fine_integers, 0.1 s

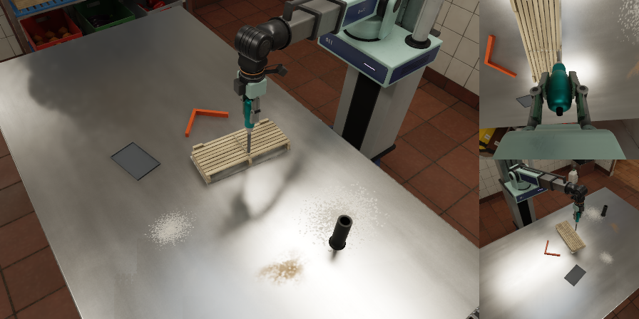R 690 151 231, 1 -1 -100, 11 99 -1, 34. Base. Camera 1202 821 987, -38 -54 -75, -82 58 0
68964,15053,23052,1770,31258,-96,3389,0,0,0

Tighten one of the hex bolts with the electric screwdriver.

68779,15055,22210,1776,31256,-89,2407,0,0,0
